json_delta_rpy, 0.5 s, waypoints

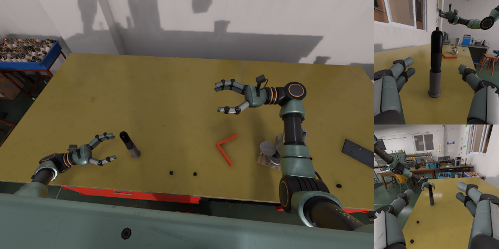R 524 -70 365, -8 100 -5, 100 8 -2, 86, tips 0 -56 145, 12 48 146, -12 48 146. L 396 364 141, 42 -91 3, -91 -42 0, 89, tips 0 54 146, 12 -53 147, -12 -52 147. Base. Camera 123 8 799, 54 5 -84, 10 -100 0

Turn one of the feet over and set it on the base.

{"right": {"position": {"x": -21.0, "y": -69.0, "z": -10.5}, "rotation": {"roll": -9.1, "pitch": 3.5, "yaw": -4.8}, "grip": 0.40, "thumb": {"thumb_x": 0.0, "thumb_y": 16.1, "thumb_z": 0.0}, "index": {"index_x": 0.0, "index_y": -22.5, "index_z": 0.0}, "middle": {"middle_x": 0.0, "middle_y": -22.5, "middle_z": 0.0}}, "left": {"position": {"x": 0.3, "y": -0.3, "z": -0.4}, "rotation": {"roll": 0.0, "pitch": 0.0, "yaw": -0.1}, "grip": 0.71, "thumb": {"thumb_x": 0.0, "thumb_y": 0.4, "thumb_z": 0.0}, "index": {"index_x": 0.0, "index_y": -0.4, "index_z": 0.0}, "middle": {"middle_x": 0.0, "middle_y": -0.4, "middle_z": 0.0}}}
